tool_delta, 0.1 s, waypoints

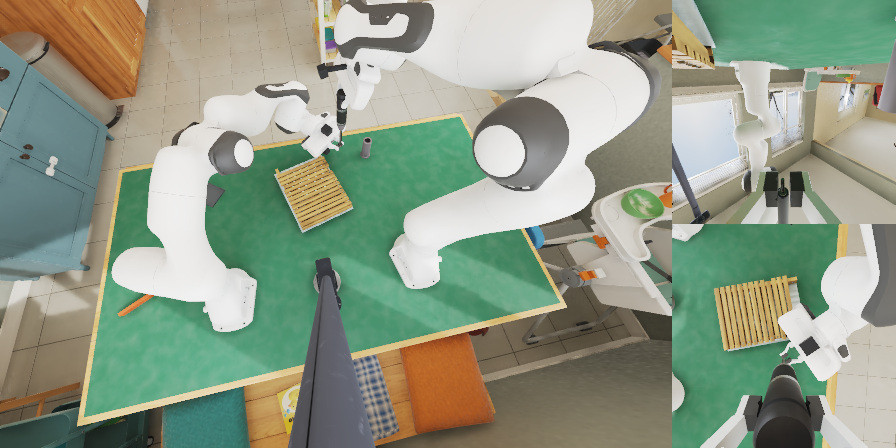R 19 520 633, -38 92 -12, -29 0 96, 36. L 10 746 639, 78 7 -62, 62 0 79, 9. Camera 887, 0 93 36, 100 0 0

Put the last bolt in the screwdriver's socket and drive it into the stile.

R505501488500500499464 L500500500500501500501
